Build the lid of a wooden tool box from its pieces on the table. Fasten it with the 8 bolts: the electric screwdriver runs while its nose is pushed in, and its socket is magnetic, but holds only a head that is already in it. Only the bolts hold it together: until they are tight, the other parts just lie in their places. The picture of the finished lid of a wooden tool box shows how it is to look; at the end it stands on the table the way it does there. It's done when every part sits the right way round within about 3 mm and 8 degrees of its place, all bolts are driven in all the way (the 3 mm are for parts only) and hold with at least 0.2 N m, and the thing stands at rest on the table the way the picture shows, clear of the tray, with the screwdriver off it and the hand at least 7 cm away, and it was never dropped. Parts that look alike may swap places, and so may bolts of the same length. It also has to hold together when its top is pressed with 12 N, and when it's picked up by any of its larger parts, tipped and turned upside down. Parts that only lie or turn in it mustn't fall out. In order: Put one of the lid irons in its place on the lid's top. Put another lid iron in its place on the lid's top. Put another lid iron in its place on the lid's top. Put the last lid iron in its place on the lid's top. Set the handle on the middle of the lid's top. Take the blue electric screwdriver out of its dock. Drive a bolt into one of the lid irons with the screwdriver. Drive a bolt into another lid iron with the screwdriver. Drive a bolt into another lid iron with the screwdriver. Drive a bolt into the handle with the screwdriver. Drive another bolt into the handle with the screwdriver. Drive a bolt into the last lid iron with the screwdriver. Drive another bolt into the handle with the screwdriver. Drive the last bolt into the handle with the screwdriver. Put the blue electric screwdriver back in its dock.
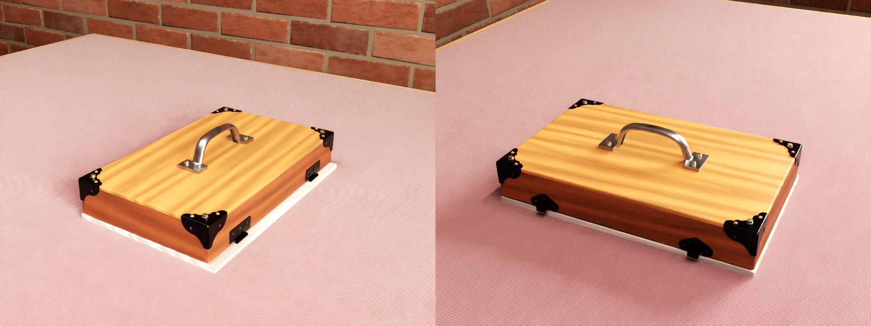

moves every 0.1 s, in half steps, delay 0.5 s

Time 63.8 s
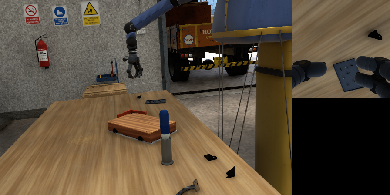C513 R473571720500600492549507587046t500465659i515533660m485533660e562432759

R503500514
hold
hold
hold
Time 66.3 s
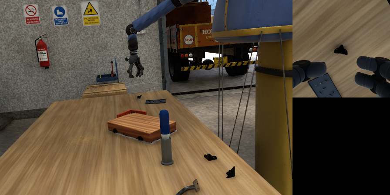C513 R473574746500600499556500583049t500464659i515535661m485535661e566432760

R509546494500496502500
R507532496
R505518497500498500500
R503510497
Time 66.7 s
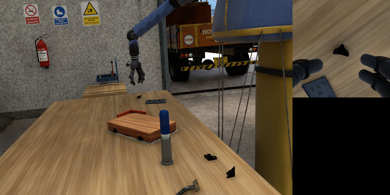C513 R475586744501600500553500585067t500455673i515544674m485544674e562435759

hold
R502496500500500502500
hold
hold
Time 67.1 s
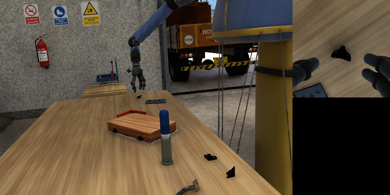C513 R476597743500600500550500587080t500448676i515550678m485551678e557438757

hold
hold
hold
hold
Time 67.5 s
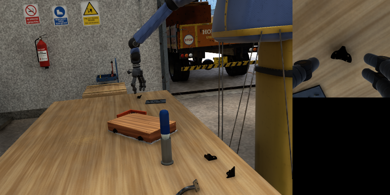C513 R477599743500600500549500587080t500448676i515550678m485551678e557438757

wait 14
R504502499
R503514503
R504524507
R504530507
R505530505
R503526503
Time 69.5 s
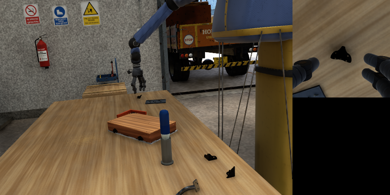C513 R477599743500600500549500587080t500448676i515550678m485551678e557438757

R507518504
R510506506
R512498509
R513492511
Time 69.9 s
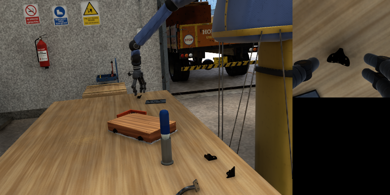C513 R477604745500600500549500587080t500448676i515550678m485551678e554440756

R513490511
R513488511
R511486510
R508480506
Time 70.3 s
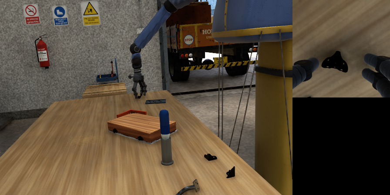C513 R478609746500600500549500587080t500448676i515550678m485551678e553442755

R507476503
R504476499
R501480498
hold
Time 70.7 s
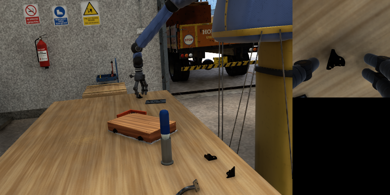C513 R480608749500600500549500587080t500448676i515550678m485551678e556441756

hold
hold
hold
hold
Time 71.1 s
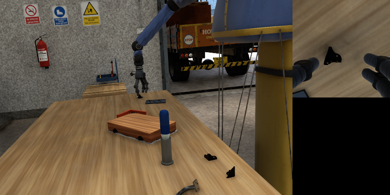C513 R481604750500600500549500587080t500448676i515550678m485551678e559440758

R501492496
R495480487500504500500
R489472478500508500500
R488476476500508500500
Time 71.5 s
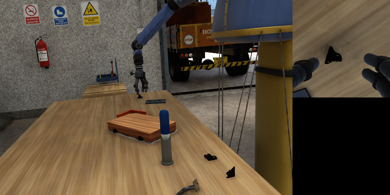C513 R481603750500600500549500587080t500448676i515550678m485551678e560439758

R491486479
R497494488500502500500
R501496496
hold
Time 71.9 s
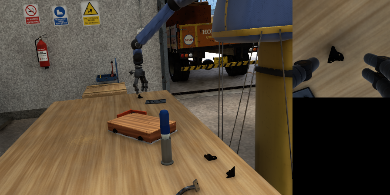C513 R480601749500600500551500586080t500448676i515550678m485551678e560439758

hold
hold
hold
R501496498
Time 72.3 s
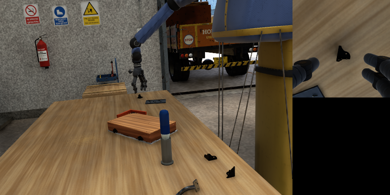C513 R478599745500600500554500584080t500448676i515550678m485551678e559439758

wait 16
R506498499
R517502502
R528508508
R538512512
R538516512
R526518506
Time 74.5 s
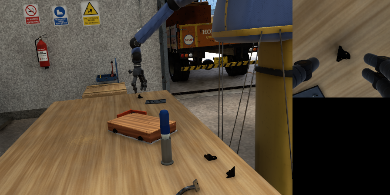C513 R478599745500600500554500584080t500448676i515550678m485551678e559439758

R511520504
R501520504
R499514506
R498504509
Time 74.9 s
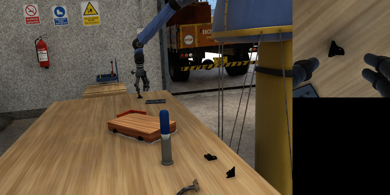C513 R484601748500600500554500584080t500448676i515550678m485551678e562439759

R498496511
R499490513
R499488515
R497488515
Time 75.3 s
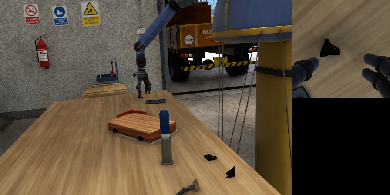C513 R486606749500600500554500584080t500448676i515550678m485551678e562440759

R497490513
R497490513
R497492513
R499494513
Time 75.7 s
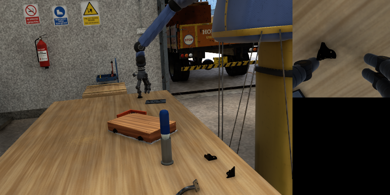C513 R485606752500600499554500584080t500448676i515550678m485551678e562441758

R499494513
R497494515
R497496513
R497498513
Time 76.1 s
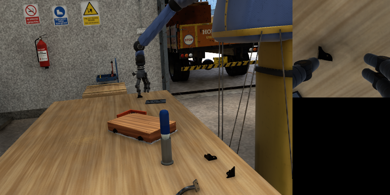C513 R484605755500600499554501584080t500448676i515550678m485551678e562440759

R497498513
R497496513
R498492511t500501500i500499500m500499500e484500493
R501480506t500507500i500494500m500494500
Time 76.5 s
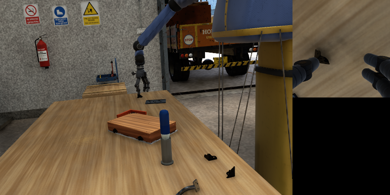C513 R483604759500600499554500584080t500448676i515550678m485551678e562440759

R502474501t500513499i500490499m500490499
R504474499t500521497i500483498m500484498
R501478498t500523496i500482497m500482497
R500488498t500516496i500486497m500486497
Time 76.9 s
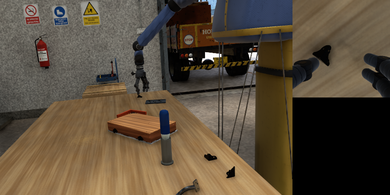C513 R482605762500600499554501584080t500448676i515550678m485551678e561441758

Rt500508497i500492497m500492497
hold
Rt500501498i500499498m500499498
Ri500500498
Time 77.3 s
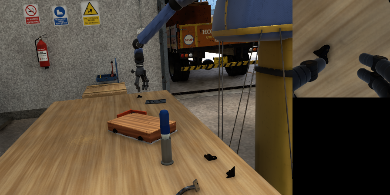C513 R482600762500600500554500584052t500464675i515538677m485539677e563439759

R503494497500502500500t500500498i500500498m500500498
R501490496500510500500t500500498i500500498
R499486494500522500500t500500498i500500498m500500498
R498484490500540500500t500500498i500500498
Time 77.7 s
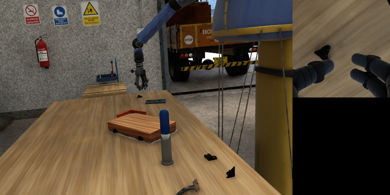C513 R482600762500600500554500584029t500476671i515527673m485528673e563438759

R497482488500558500500t500500498m500499498
R495484487500574500500t500500498i500500498
R495488487500582500500m500499498
R495492487500586500500t500500499
R495494487500588500500t500500499i500500499e484504493
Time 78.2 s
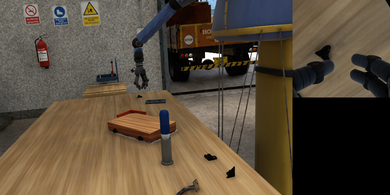C513 R482598762500600499560500580028t500477668i515527671m485527671e564438759

R495498487500588500500t500500499i500500499m500500499
R494502485500590500500t500500498i500499498m500500498
R495506487500588500500t500500497i500499497m500500497
R495504489500588500500t500500497i500499496m500499496
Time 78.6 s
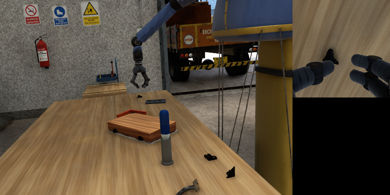C513 R480596760500600499592500539027t500477666i515526668m485526669e565438760

R497506488500588500500t500490497i500505494m500505493
R498508490500588500500t500487498i500509495m500508495e480510494
R496508493500588500500
R494502493500598500500t500495499
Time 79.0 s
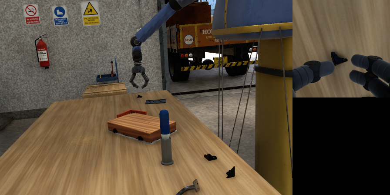C513 R478596757500600500596500473026t500477664i515526667m485526668e563439759

R499504494500596500500t500499499i500502500
R503514493500590500500
R501514494500586500500t500500499
R499514494500580500500
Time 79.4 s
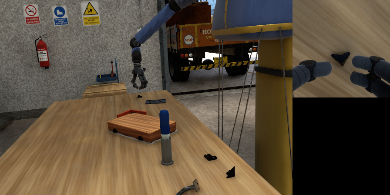C513 R477599755500600500563500422036t500470661i515528661m485528661e562442758

R499514494500566500500e479514490
R501514496500552500500
R499510496500534500500
R503508497500518500500
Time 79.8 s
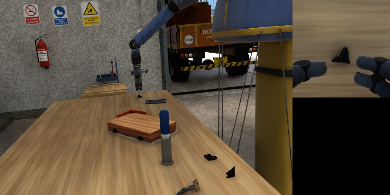C513 R476601754500600500497500400046t500465659i515533660m485533661e560443758

hold
hold
hold
hold
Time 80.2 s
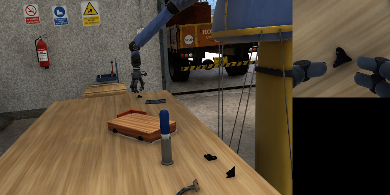C513 R476605754500600500448500414046t500465659i515534660m485533661e558446757

hold
hold
hold
hold
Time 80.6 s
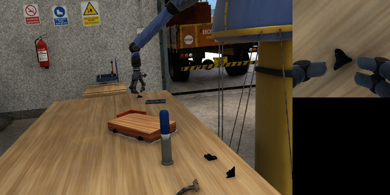C513 R476607754500600500442500419046t500465659i515534660m485533661e558446756

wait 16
Rm500499499
R502500500502502500500t500502500i500498500m500497499
R502502500t500505499i500495499m500495498
R501506498t500509497i500492497m500492497
R502508500t500509497i500491498m500492498
R504508499500502502500t500499501i500500501m500501502
R503506497t500496502
R501504498m500505502
R501506498
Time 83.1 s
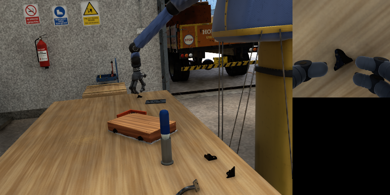C513 R476608754501600500441501419040t500468658i515531660m485530659e557447756

R502508500
R502508500t500501500m500499500
R502508500m500499500
R502508500
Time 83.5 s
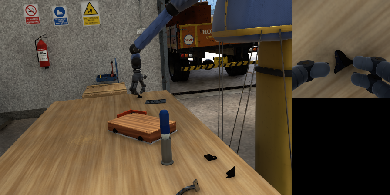C513 R476610754500600500440500420036t500470658i515528660m485528660e557448756

R501506498
R501506498
R503506497
R503506497i500499500
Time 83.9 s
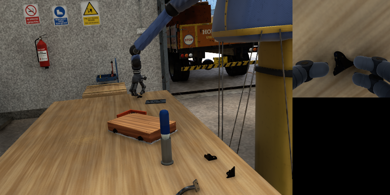C513 R476612754500600500440500420038t500469658i515529660m485529660e555449755

R501508498
R501508498
R501496498
Ri500501501
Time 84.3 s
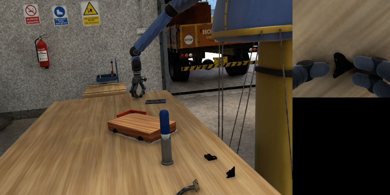C513 R476615754500600500440500420037t500470658i515529660m485529660e554450754

hold
hold
hold
hold
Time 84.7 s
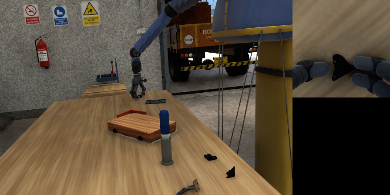C513 R476616754500600500440500420036t500470658i515528659m485528659e554451754

Rt500501500i500500501m500499500
Rt500505500i500495500m500495500
hold
Rt500504500i500495500m500495500
R504496499t500498500i500499500m500499500
Rt500502499i500497499m500497499
Rt500507496i500494497m500494497
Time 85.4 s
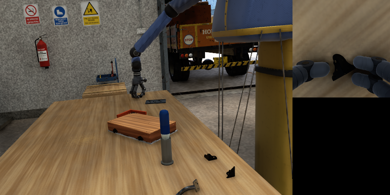C513 R476616754500600500440500420036t500470658i515528660m485528660e554451754

Rt500513495i500490496m500490496
Rt500510496
Ri500494499
Rt500504499m500495499
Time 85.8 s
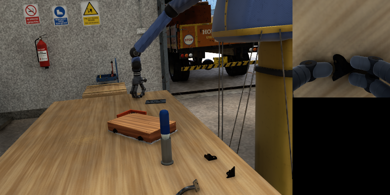C513 R476616754500600500440500420028t500473658i515524660m485523660e554451754

Rt500506498i500494498m500493498
Rt500507498i500492497m500492497
Rt500508498i500491497m500491497
Rt500509497m500490496
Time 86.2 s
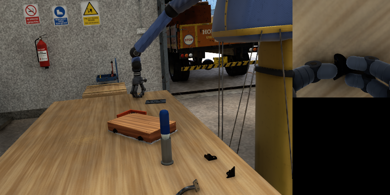C513 R476616754500600500440500420012t500482655i515517657m485517657e554451754

Ri500490496
Rt500510496i500489495m500489495
hold
Ri500489494
hold
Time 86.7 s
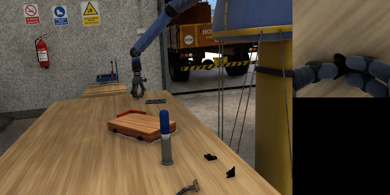C513 R476616754500600500440500420011t500483656i515516659m485517659e554451754

hold
Rm500488494
hold
hold
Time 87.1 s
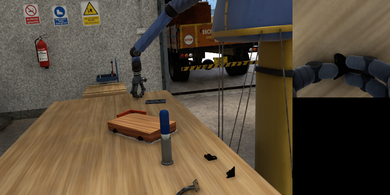C513 R476616754500600500440500420010t500484656i515516660m485516660e554451754

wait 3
Rt500509497
R501496498
R501490498
R501484498i500488493
R500476490m500488493
R499468478
R494462458500504498500
R490462441499506496500
R487466425501508496500
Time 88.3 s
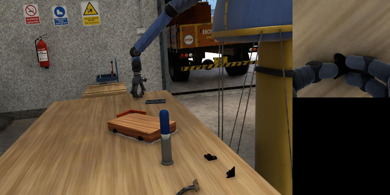C513 R476615754500600500440500420010t500483656i515516660m485516660e554451754

R485472417501512494500
R483476409500514492500
R485478407500514492500e451510474
R484480405501514494500
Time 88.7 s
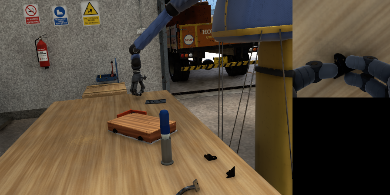C513 R475610749500600500440500420010t500483656i515516660m485516660e556449755

R484482405501514494500
R486486405500514492500
R482484404500514492500m500488492e439516465
R482486406502514491500
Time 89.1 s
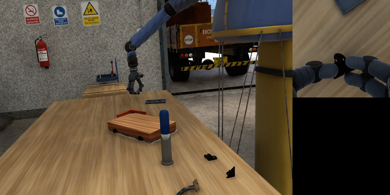C513 R472604732504600501433503426010t500483656i515516660m485516660e551449753

R482486406503514493500
R486488405503514493500
R486490405502514491500
R481488402500514492500e436518447
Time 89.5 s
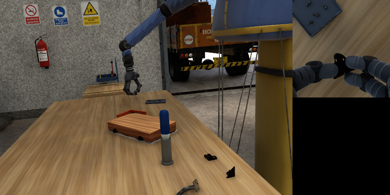C513 R468600712509600500426507433010t500483656i515516660m485516660e542451748

R483490401503514493500
R484492403503514493500
R486494405503512493500
R485492407503512493500t500509497e441518440
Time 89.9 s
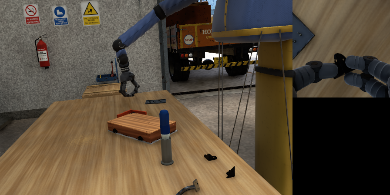C513 R465598692514599501420512442010t500483656i515516660m485516660e530455740

R484492405503514493500e437508432
R484492403503514493500e429490426
R484494405503514493500e426476419
R484496405504514493500e427474414
